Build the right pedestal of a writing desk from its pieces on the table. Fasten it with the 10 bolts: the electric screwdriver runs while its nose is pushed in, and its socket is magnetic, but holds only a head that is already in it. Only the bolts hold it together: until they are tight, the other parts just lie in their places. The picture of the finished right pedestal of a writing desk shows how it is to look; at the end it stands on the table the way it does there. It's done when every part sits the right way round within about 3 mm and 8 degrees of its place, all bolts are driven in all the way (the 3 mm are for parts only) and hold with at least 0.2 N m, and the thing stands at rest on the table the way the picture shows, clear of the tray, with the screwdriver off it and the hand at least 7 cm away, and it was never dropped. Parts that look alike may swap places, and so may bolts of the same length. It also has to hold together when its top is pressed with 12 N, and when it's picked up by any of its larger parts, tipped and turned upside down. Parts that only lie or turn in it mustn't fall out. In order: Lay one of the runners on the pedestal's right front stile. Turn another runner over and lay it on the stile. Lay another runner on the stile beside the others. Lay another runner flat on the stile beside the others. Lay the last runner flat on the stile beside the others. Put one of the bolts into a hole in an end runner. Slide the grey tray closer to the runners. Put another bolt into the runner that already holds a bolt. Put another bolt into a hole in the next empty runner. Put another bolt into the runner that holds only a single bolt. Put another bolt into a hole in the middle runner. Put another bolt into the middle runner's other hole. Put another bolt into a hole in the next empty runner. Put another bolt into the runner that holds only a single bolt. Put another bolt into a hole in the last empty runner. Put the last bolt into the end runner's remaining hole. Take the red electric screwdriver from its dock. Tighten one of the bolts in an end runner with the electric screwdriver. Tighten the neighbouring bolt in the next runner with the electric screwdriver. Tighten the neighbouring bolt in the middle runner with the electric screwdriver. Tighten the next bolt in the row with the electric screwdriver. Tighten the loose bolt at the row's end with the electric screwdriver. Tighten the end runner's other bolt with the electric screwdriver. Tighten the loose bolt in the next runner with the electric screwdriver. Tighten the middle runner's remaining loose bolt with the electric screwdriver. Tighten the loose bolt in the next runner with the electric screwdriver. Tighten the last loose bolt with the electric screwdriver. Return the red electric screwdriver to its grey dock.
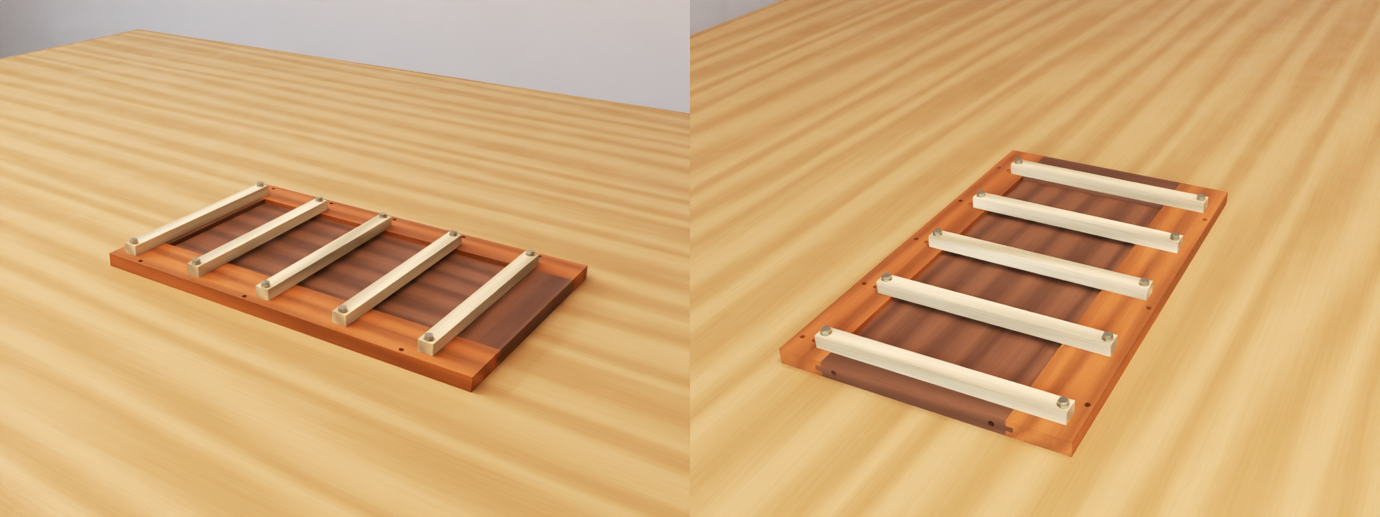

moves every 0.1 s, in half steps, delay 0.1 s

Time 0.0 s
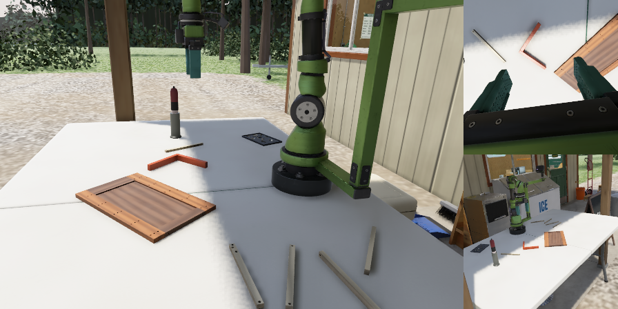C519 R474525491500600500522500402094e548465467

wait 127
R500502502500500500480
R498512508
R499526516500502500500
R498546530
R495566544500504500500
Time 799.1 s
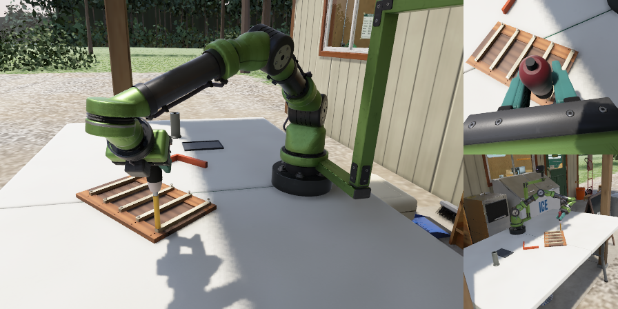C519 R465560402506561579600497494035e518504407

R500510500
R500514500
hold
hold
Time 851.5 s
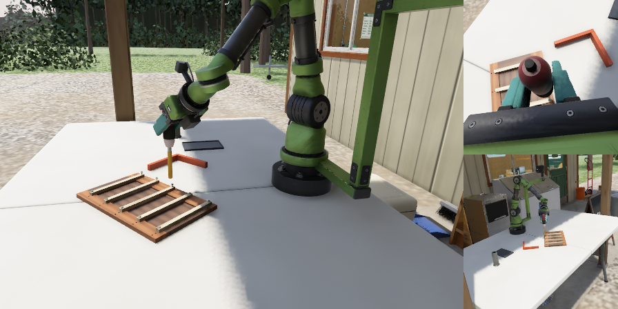C519 R460554451444562555570500572035e538467455

hold
R500498500
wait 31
R502502498
R505506495
R505508493
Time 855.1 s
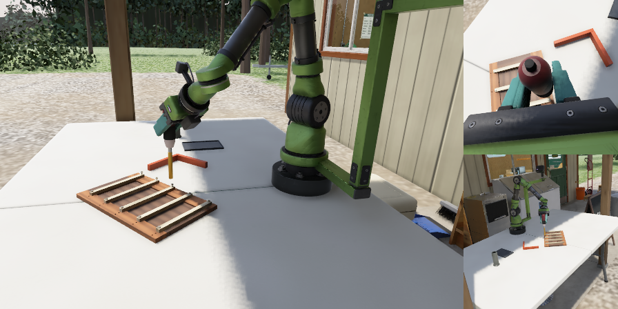C519 R460555451444562555570500572035e538467455

R505508495
R505508497
R503508496
R502508498
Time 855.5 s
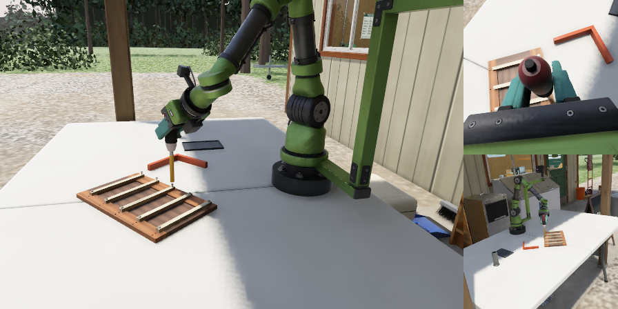C519 R461556450444562555570500572035e537467454

R500508500
R500506500
R500504500
R502506500
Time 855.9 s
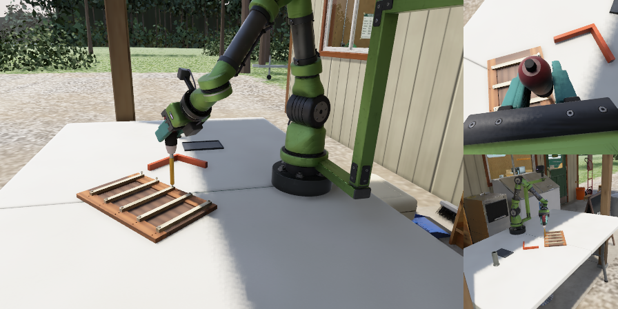C519 R461558450444562555570500572035e536467453

R500504500
hold
R500506500
hold
R500506500500500500500
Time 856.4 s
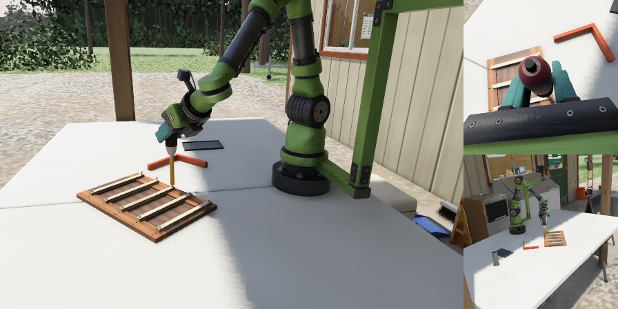C519 R461558450444562555570500572035e536467452

hold
hold
hold
hold
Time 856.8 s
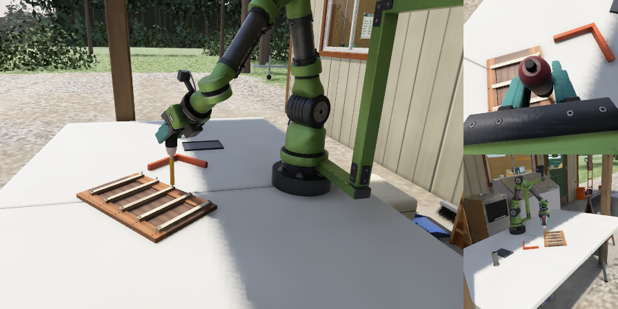C519 R461559450444562555570500572035e535468452

hold
R502506500
hold
hold
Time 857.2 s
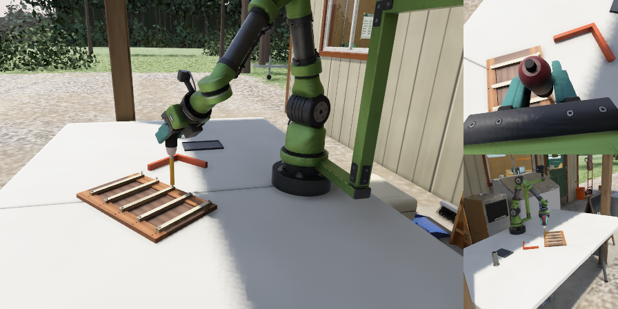C519 R461559450444562555570500572035e535468452

hold
hold
R500506502
hold
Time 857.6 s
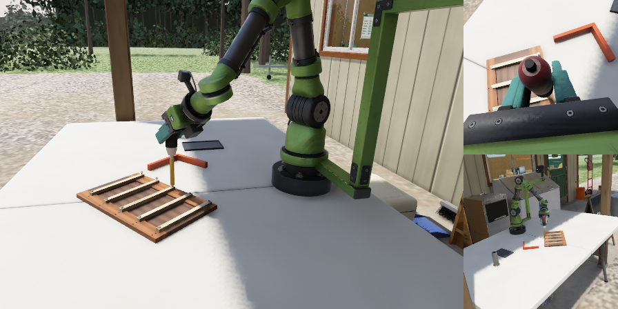C519 R461559450443561555570500572035e535468452

hold
hold
hold
R500506500
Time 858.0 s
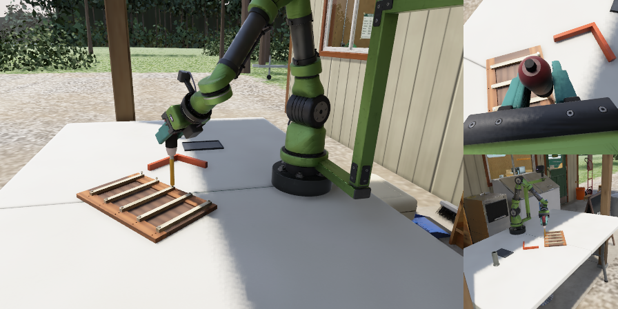C519 R461559450443562555570500572035e535468452

hold
hold
hold
hold
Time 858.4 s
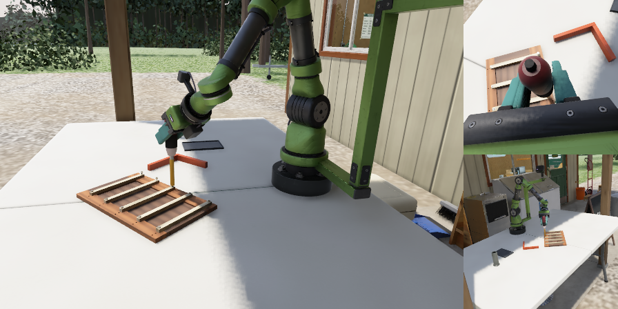C519 R461559450444562555570500572035e535468452

hold
hold
R500506500
hold
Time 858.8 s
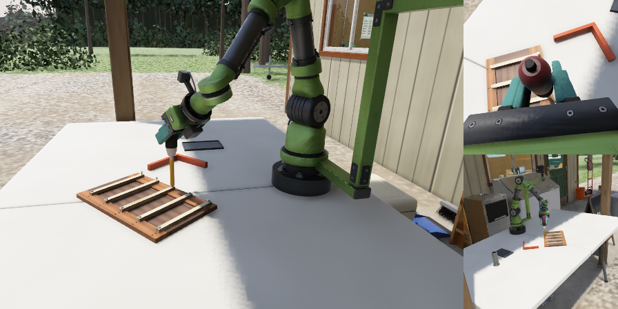C519 R461559450444562555570500572035e535468452

hold
hold
R502506502
hold
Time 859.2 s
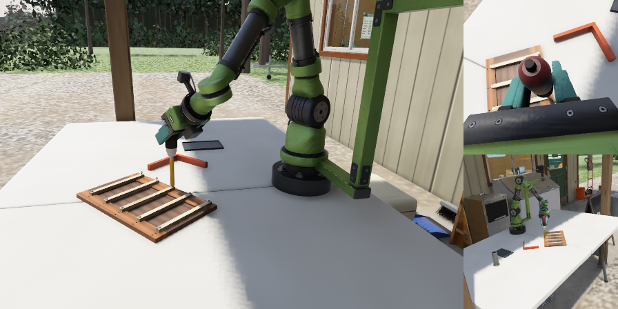C519 R461559450444562555570500572035e535468452

hold
R500506500
hold
hold
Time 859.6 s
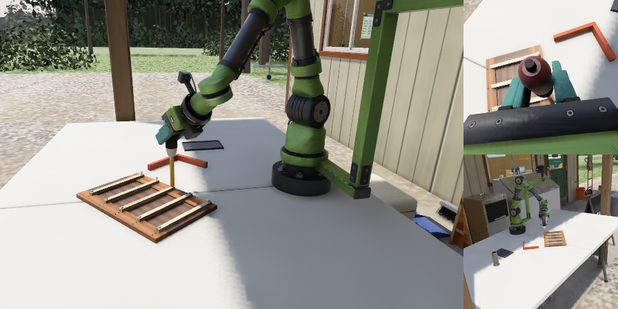C519 R461560450443562555570500572035e535468452

hold
hold
hold
hold
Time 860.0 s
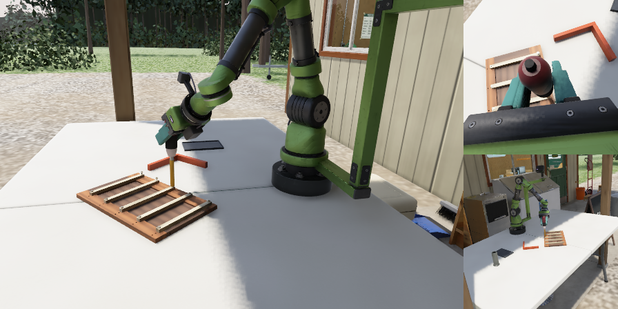C519 R461560450443562555570500572035e535468452

R500506500
hold
hold
R502506500
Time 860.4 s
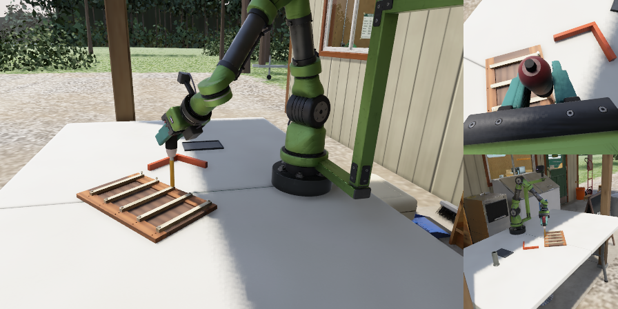C519 R461560450444562555570500572035e535468452

hold
hold
R500506500
hold
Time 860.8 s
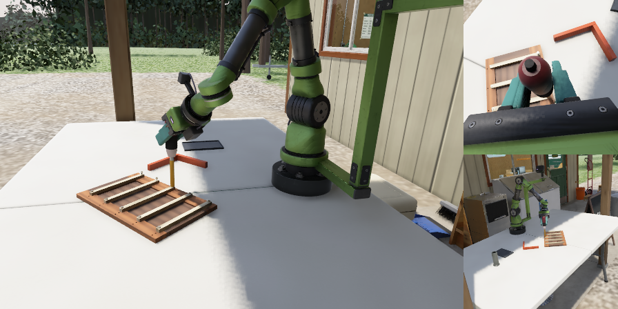C519 R461560450443561555570500572035e535468452

hold
hold
R500506502
hold
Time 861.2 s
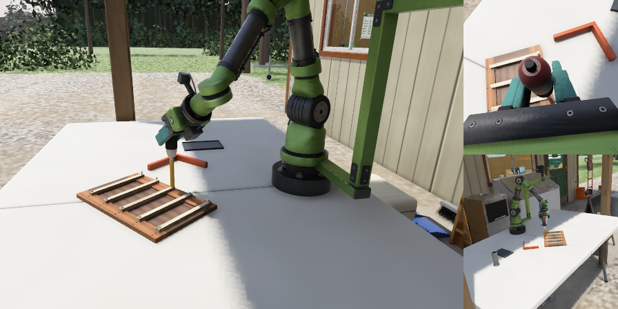C519 R461560450443561555570500572035e535468452

R502506500
R502506500
hold
hold
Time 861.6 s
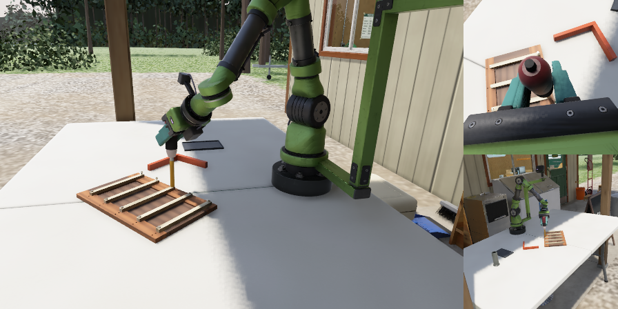C519 R461560450443561555569500572034e535468451

R502506502
hold
hold
hold
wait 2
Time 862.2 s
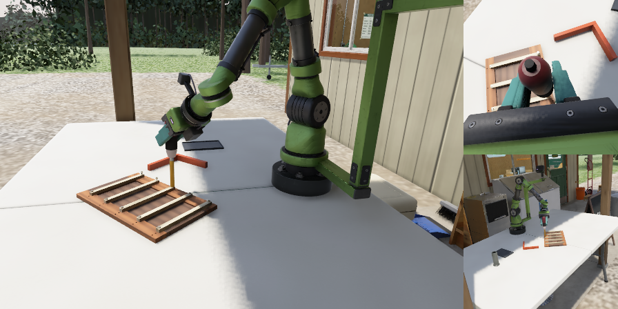C519 R461560450443562555570500572035e534468452

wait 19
R500502500
R500498500
R502498500
hold
R502506500
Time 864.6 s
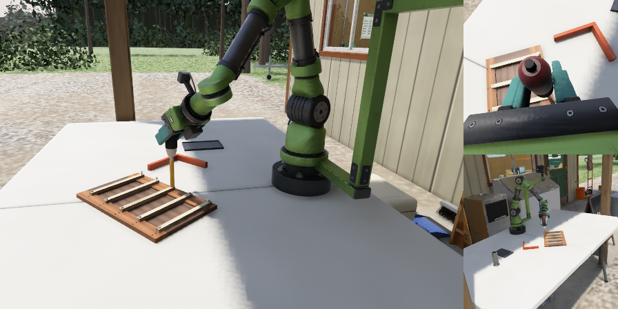C519 R461560450443562555570500572035e535468452

R500510500
R500510500
hold
R502506502
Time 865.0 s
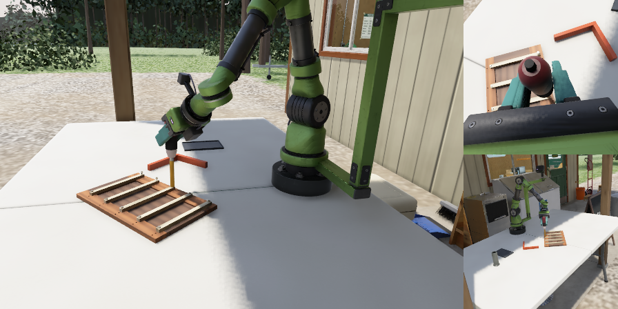C519 R461560449443561555569500572035e534468451

hold
hold
hold
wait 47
R497500504499500496500
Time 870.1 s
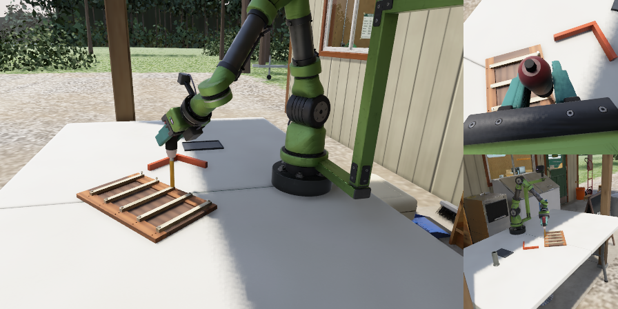C519 R461560450443562555570500572035e534468451

R493496507495500493500
R487500514491500486500
R480504517487500481500
R476508520486500477500
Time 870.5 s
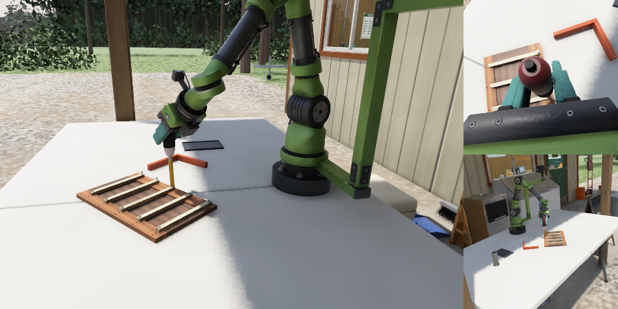C519 R459560451448569551569499572035e535467453

R476508520484500476500
R478510520484500476500
R478510518486500479500
R476510518488500479500
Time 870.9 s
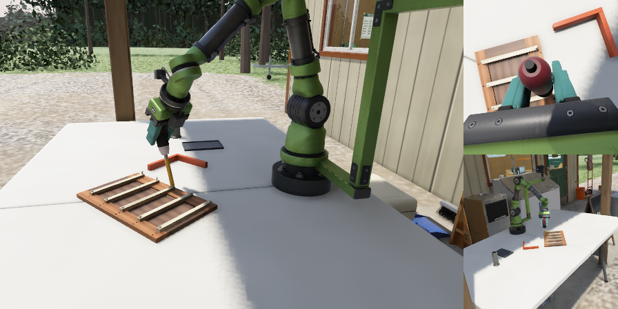C519 R454562455462583541569495572035e533468456

R476508516489500484500
R484500511492500490500
R491494504
R496490501
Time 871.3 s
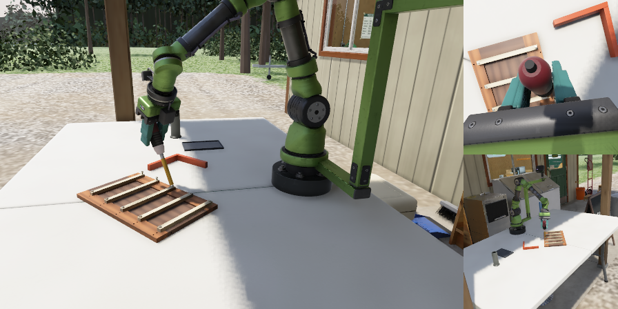C519 R450563458472589535569493572035e528469457

R497486504507498507500
R494474511518498524500
R489464514526498536500
R487462514527496540500
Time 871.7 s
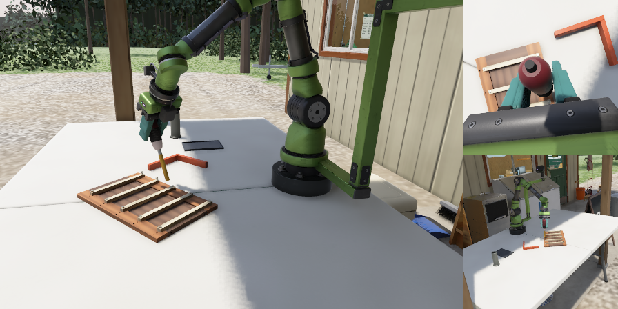C519 R449560459462582542569495573035e530468457

R490468510525496538500
R495482507516498524500
R498492502506500509500
hold
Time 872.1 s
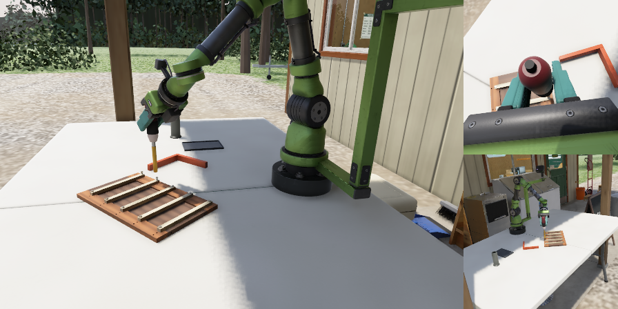C519 R447554462444565552568499574035e534467456

hold
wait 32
R500502500
R503506496
R505508495
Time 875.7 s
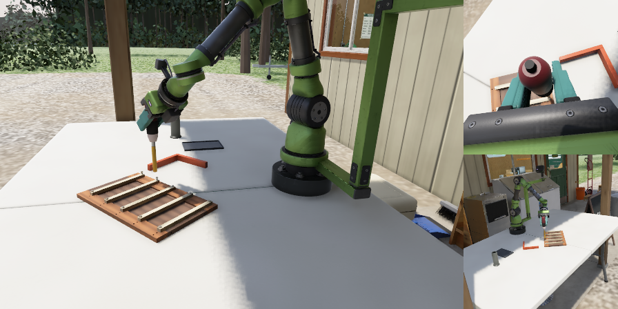C519 R447554461444565552568499574035e534467456

R505508495
R505510497
R505510497
R502508498
